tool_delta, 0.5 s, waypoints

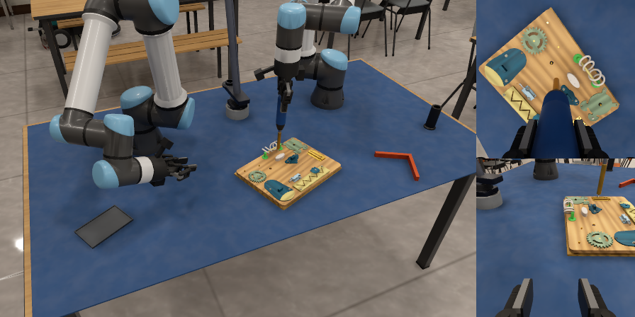R -159 792 950, 67 39 63, 69 0 -73, 40. L 146 642 1081, -1 100 0, -9 0 100, 32. Camera 925, 0 63 78, 100 -1 0

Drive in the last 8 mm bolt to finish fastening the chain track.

R500500500 L366514526500499472468
